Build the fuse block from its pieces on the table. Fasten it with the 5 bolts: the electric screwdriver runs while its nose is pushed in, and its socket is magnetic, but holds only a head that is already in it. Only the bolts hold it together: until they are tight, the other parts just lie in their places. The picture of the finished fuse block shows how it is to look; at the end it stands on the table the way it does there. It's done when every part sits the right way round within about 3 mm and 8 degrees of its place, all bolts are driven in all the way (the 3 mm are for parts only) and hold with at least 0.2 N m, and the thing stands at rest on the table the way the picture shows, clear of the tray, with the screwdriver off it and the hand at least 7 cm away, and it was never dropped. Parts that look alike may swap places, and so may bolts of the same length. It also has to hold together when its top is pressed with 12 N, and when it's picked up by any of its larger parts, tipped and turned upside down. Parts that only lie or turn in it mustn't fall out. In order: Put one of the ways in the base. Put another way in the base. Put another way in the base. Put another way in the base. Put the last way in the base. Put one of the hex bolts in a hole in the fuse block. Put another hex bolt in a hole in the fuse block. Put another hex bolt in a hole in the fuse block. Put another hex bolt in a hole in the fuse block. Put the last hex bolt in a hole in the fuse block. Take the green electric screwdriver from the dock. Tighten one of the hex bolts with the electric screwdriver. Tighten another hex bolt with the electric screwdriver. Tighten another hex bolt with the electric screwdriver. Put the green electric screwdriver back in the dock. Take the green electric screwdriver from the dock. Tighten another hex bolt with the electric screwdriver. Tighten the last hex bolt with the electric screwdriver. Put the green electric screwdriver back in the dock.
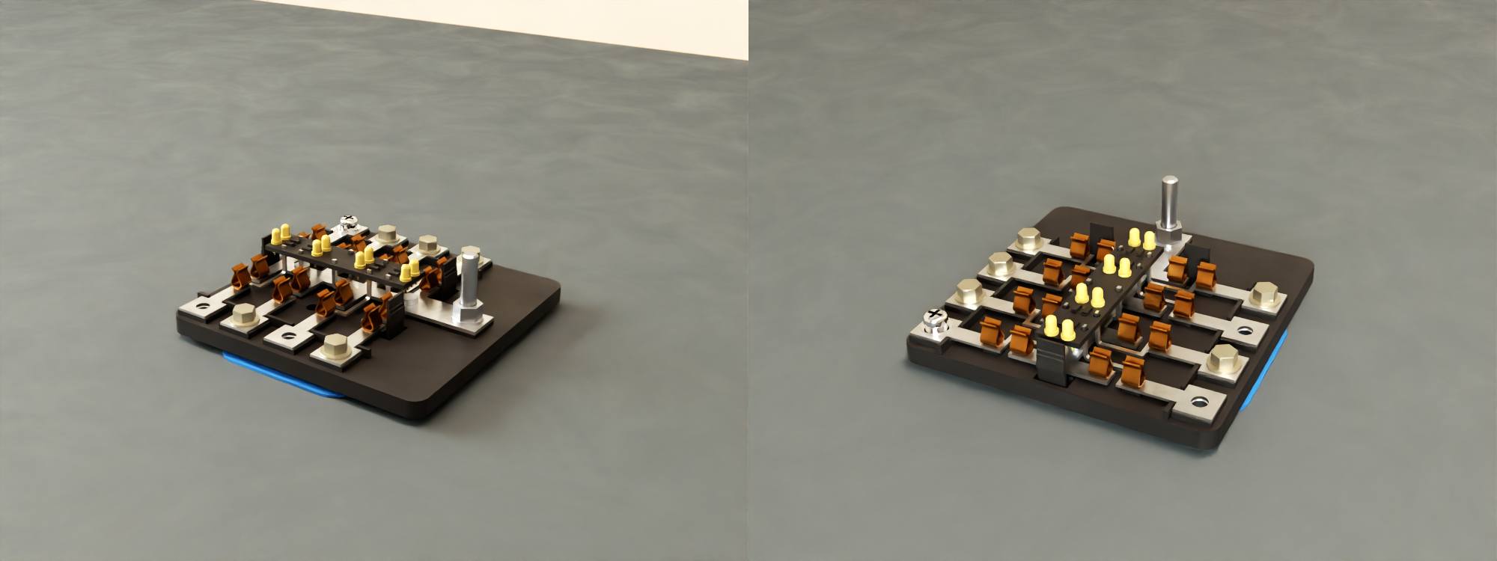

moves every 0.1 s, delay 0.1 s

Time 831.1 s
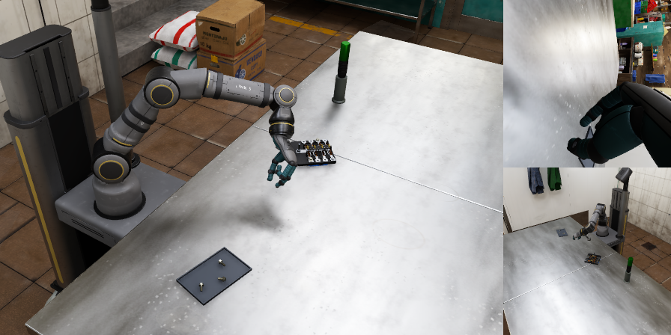C538 R513719513451583473547499412010t512523604i513555605m506537562e443667543

R468498445504543485500
R467498445501543485500
R467499446500543485500
R466499447498543485500
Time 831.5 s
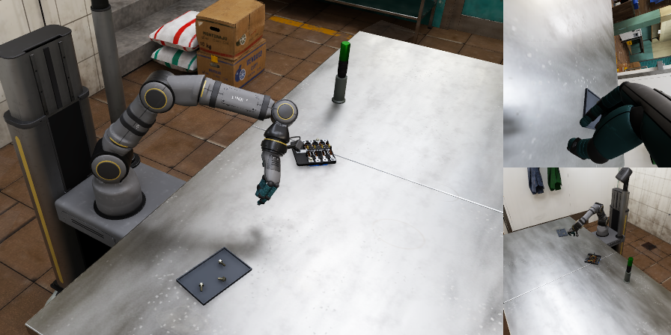C538 R503719496459591499500499400010t512523604i513555605m506537562e443666537

R467499448497543485500
R467501449495543485500
R467503449493543486500
R467505449491542488500
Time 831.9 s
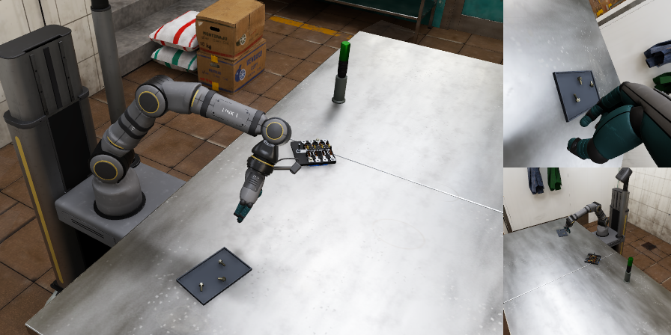C538 R494719482476596511458500409010t512523604i513555605m506537562e442666532

R466506449490542489500
R467508450488542490500
R466510450487543491500
R468511453486541492500
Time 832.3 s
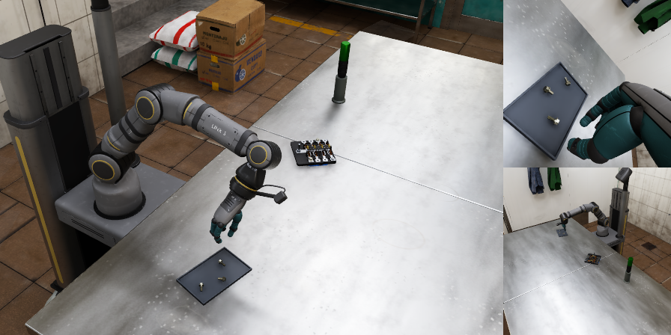C538 R484721465494599508421501439010t512523604i513555605m506537562e443668526

R470511455487539493500
R476512463489532494500
R481513472492525496500
R488513483495515497500
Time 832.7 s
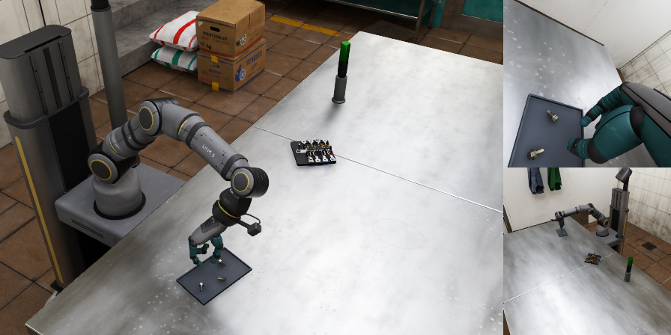C538 R475725450504600494402502479010t512523604i513555605m506537562e446673519

R494513491497508498500
R498509496
hold
R500502500
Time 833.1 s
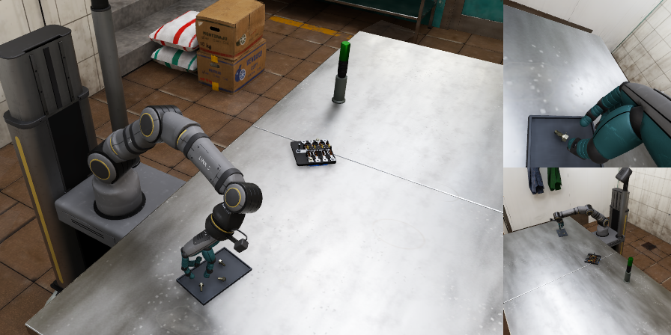C538 R472729445505599489400505493010t512523604i513555605m506537562e447675516

hold
hold
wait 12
R501501499
R503502498500501500500
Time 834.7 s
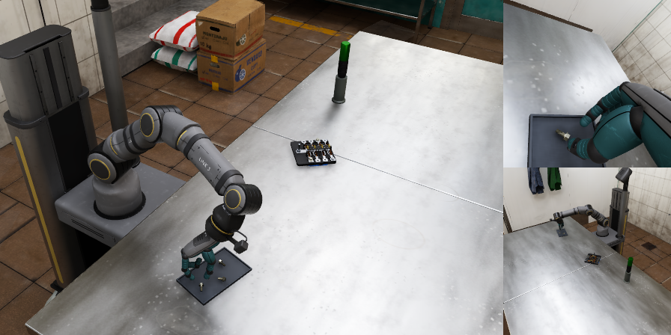C538 R472729445505599489400505493010t512523604i513555605m506537562e447675516

R504504497
R504504497
R503504498500501500500
R503505498
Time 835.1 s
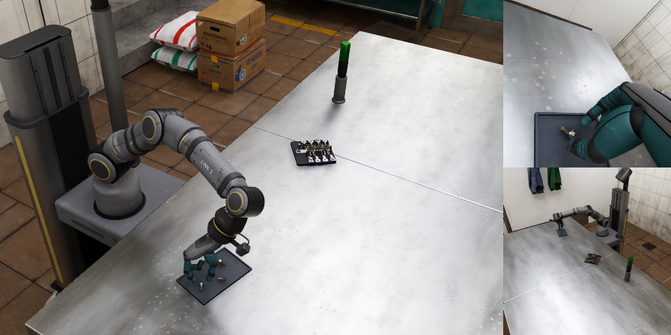C538 R473731445505599489400505494010t512523604i513555605m506537562e448677515

R502505499
R501505499
R500505500
R500505500
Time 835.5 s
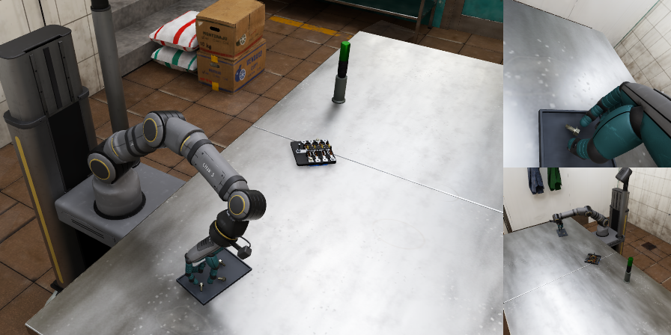C538 R474732444505599489400505494010t512523604i513555605m506537562e448678514

R500504500
R501502499
R502500499
R502498499
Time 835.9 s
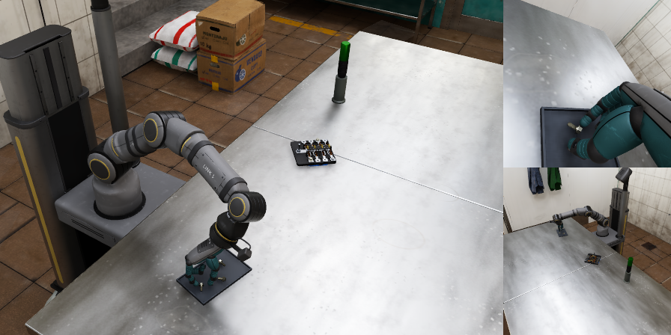C538 R474733444505599489400505494010t512523604i513555605m506537562e449678514

R503497499
R503497499
R501498500500503500500
R498499501500507500500
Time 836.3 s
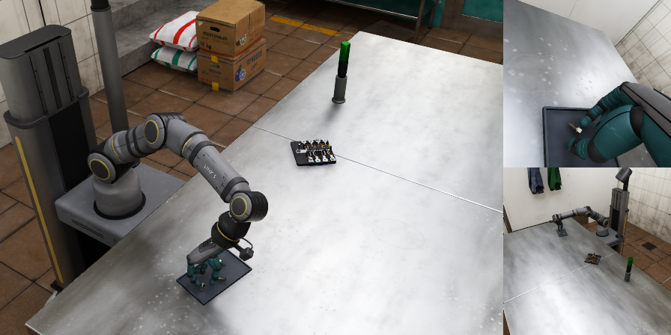C538 R475733444505599489400505494010t512523604i513555605m506537562e449679514

R496501501500509500500
R496502501500509500500
R497503501500507500500
R498503500
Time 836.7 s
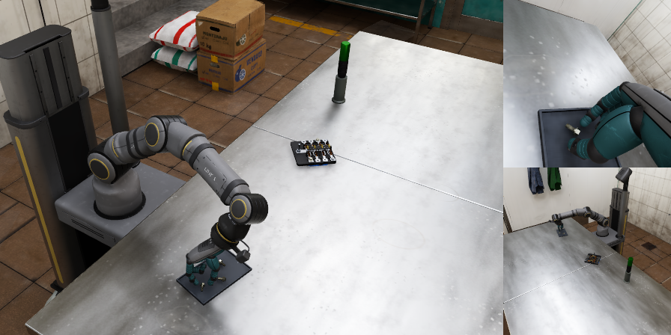C538 R474733445504599488400505504010t512523604i513555605m506537562e449680512

R499503500
R499503500
hold
hold
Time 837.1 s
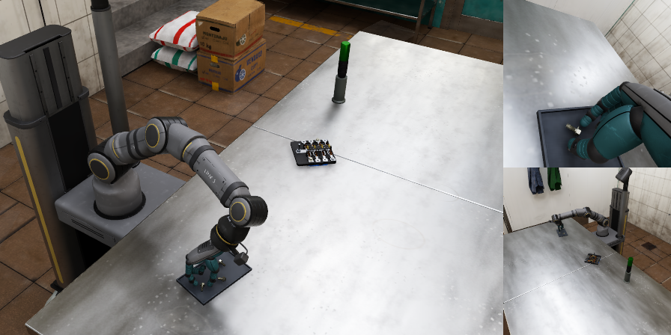C538 R474734445504599488400505506010t512523604i513555605m506537562e450681512

R500499500i500500501
hold
hold
R500500499
Ri500501500
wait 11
Ri500501500
Rt500502500i500497500
Rt500504500i500495500
hold
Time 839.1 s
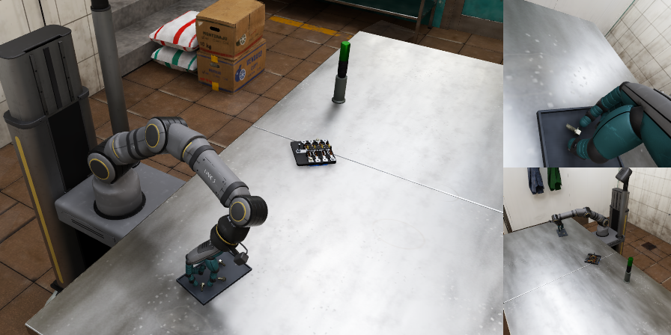C538 R474734445504599488400505506009t512524604i513554606m506537562e450681512

Rt501504500i501494500
Rt501504500i501494500
R500500500t500503500i501494500
Rt500504500i501494499
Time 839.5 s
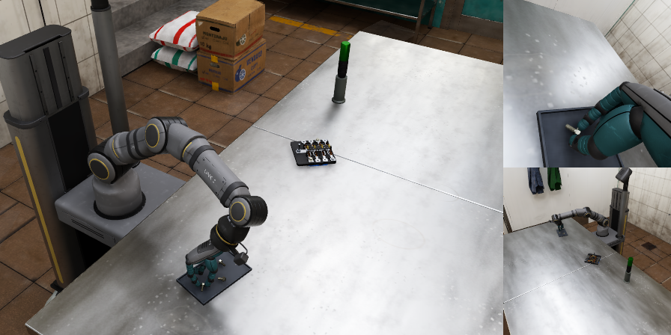C538 R474734445504599488400505506002t513528604i513549606m506537562e450681512

Rt500501500i500497499
Rm500500499
hold
hold
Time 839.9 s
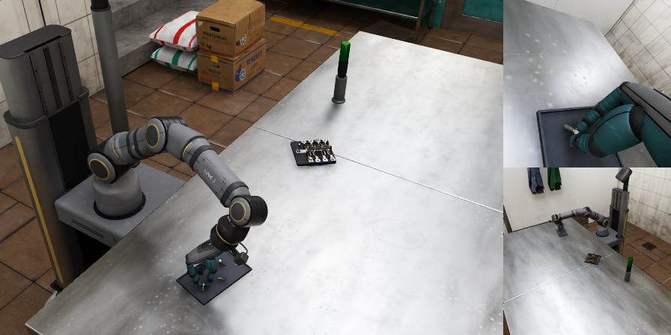C538 R474734445504599488400505506001t513528605i514546606m506537562e450681512

Rm500500499
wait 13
R500498500
R500495500
R500491500
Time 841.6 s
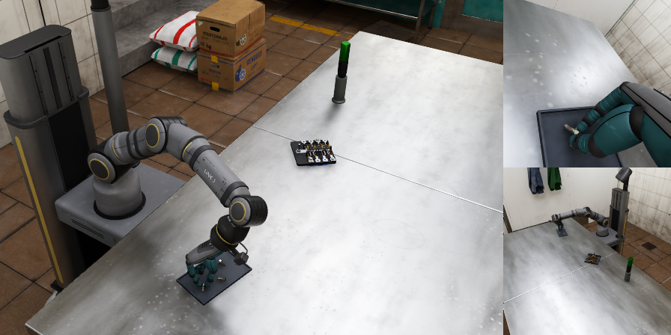C538 R474734445504599488400505506001t513528605i514546606m506537560e450681512

R499486500
R499481499
R499477499
R500474499
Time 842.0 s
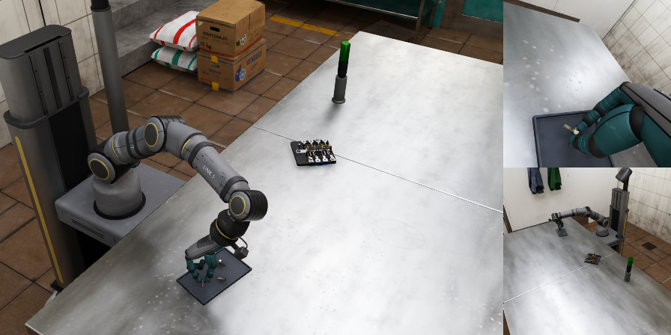C538 R473728445504599488400505506001t513528605i514546606m506537560e449680512

R500475500i500499499
R500479500
R500485500
Ri500499500
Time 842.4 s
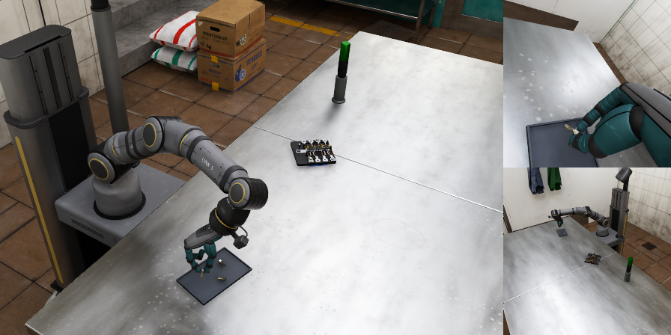C538 R474721445504599488400505506001t513528605i514547605m506537560e448680511

hold
Rt500502499i500498500
hold
Rt500502499
